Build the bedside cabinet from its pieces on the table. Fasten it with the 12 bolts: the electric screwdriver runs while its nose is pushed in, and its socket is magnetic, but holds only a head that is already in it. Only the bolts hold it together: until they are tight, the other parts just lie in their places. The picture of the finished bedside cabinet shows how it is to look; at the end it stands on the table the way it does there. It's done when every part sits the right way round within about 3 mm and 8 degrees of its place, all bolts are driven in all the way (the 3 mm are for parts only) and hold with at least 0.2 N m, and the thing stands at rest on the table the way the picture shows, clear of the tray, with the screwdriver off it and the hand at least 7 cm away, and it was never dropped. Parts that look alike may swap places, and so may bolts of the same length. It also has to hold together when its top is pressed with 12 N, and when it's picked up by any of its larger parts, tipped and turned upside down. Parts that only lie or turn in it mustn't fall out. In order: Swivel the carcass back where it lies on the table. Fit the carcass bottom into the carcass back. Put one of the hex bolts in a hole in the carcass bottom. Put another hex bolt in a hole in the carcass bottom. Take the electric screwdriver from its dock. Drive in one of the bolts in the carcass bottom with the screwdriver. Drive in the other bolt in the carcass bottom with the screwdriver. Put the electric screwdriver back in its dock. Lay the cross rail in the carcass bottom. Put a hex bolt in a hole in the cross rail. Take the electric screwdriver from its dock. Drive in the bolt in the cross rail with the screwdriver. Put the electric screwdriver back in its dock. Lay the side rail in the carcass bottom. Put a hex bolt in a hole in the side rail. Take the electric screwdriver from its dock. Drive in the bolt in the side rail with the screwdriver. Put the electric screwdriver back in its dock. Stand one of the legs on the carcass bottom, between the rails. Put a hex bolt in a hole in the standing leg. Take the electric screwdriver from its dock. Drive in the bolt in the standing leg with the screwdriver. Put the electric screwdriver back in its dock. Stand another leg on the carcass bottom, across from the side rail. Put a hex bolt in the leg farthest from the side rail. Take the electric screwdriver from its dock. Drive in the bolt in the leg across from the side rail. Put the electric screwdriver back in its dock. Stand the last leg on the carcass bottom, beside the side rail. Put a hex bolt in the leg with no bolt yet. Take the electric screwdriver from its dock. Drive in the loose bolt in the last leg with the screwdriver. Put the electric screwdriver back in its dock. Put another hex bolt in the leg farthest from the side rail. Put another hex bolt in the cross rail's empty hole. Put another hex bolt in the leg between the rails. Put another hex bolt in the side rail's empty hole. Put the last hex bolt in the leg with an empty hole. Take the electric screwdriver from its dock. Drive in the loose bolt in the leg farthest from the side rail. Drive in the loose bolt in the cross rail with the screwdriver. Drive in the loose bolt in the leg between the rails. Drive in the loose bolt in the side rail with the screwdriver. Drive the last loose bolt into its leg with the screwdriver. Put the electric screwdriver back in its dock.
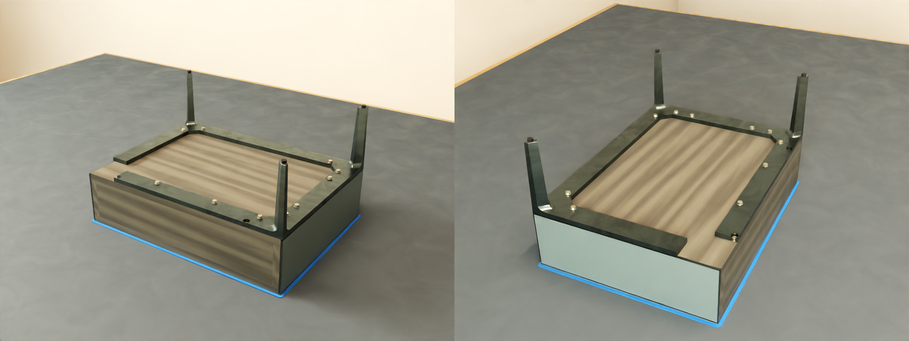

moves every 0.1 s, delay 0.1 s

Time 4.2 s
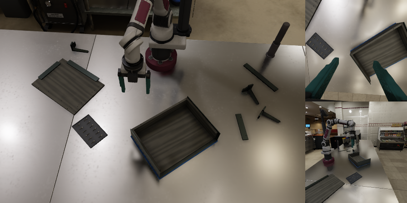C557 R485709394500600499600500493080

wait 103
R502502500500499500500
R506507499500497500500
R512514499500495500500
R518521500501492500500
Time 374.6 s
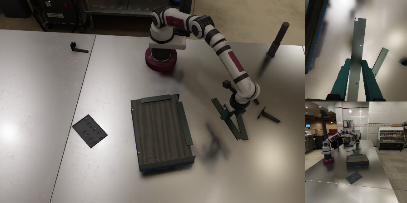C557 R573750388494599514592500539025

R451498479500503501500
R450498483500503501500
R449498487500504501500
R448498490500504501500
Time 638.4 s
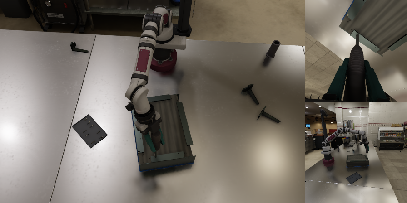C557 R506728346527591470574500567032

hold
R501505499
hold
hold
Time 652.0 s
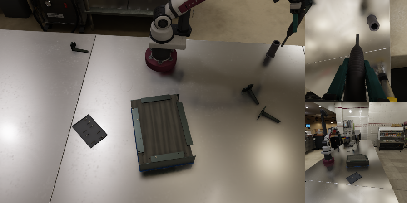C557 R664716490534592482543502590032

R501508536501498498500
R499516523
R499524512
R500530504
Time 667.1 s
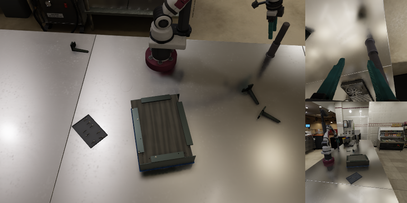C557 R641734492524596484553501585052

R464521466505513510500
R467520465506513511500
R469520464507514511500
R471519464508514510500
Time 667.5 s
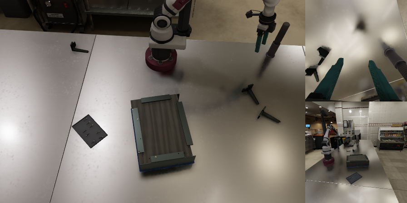C557 R629741480511599489565502576058

R474519465508514510500
R478518466509514509500
R482517466510514509500
R487517466510514508500
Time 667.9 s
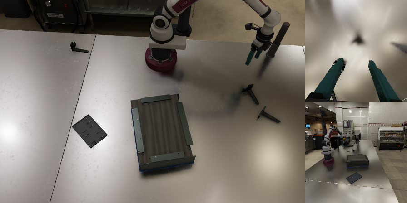C557 R618750464495600504581502559058

R491517467510514507500
R496515466511514506500
R502512465511513505500
R507513466510512503500
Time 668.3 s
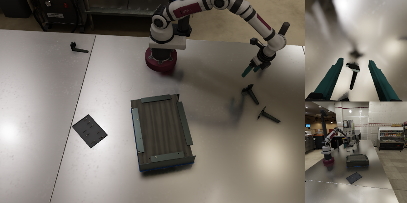C557 R616755451488597520590502544058

R510516470508510502500
R509517477506507502500
R507516484504505501500
R505514493502503500500
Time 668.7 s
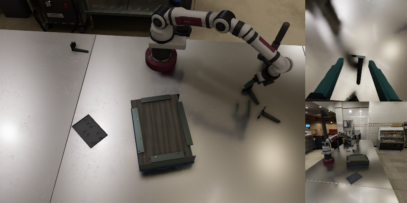C557 R619761440488594533595501532058

R503511499
R501506501
hold
hold
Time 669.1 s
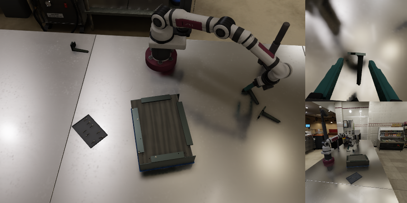C557 R620765440488593534595501531058

hold
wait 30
R500501500
R500505501
R499509503
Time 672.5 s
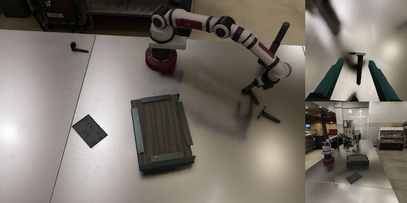C557 R620765440489594533595501531058

R498515505
R497518506
R498518506
R499515505
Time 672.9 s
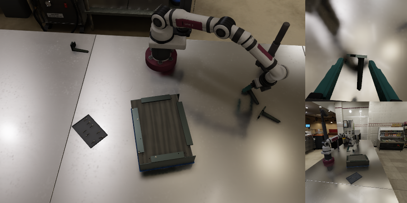C557 R619772442488593534595501531058

R499510504
R499506503
hold
hold
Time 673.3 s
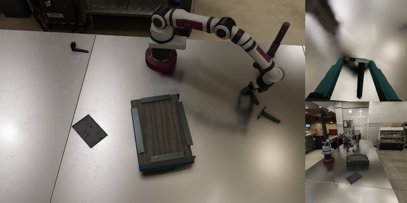C557 R619776443489593534595501531058

R500500500500500500460
R500500500500500500460
R500500500500500500460
R500500500500500500490
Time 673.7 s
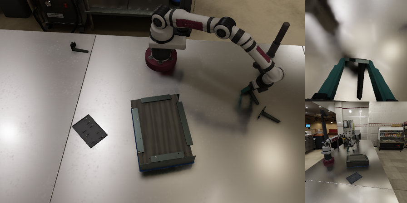C557 R619776443489594534595501531048

R500500500500500500490
R500500500500500500490
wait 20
R499497500
R499494500
R499489499
R499483499
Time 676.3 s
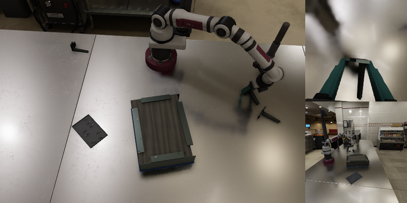C557 R618774443489594534595501531047

R497478497499501501500
R493475493498503503500
R486475486497505506500
R479476481495507509500
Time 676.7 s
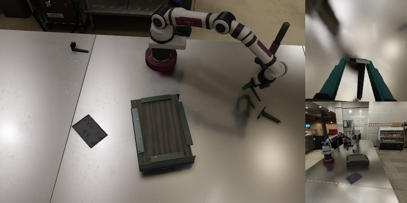C557 R616765441487594532596503528047

R475479476494510511500
R473481473492511512500
R471484471491511512500
R468486470491511513500
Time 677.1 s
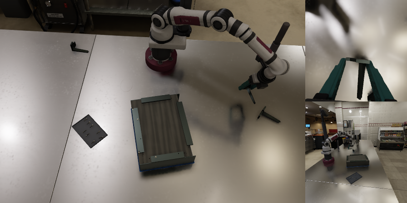C557 R606756431478594525597519513047

R467487470491512513500
R468488471490512512500
R469490472489512512500
R468492474489511512500
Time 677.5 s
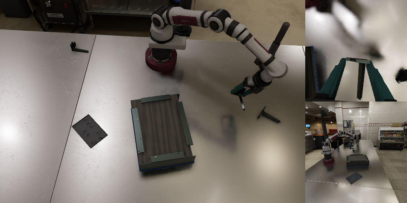C557 R593751419466592518593535493047

R467493474490511512500
R467494474489511512500
R467494474489511511500
R467494475488511511500
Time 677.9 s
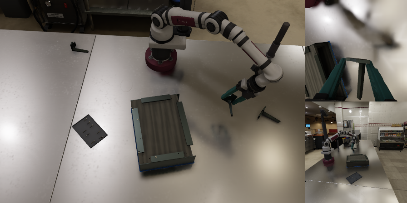C557 R581748409455589512585546474047

R467493475488511511500
R467493475488511511500
R467494476488511511500
R467495479487510511500
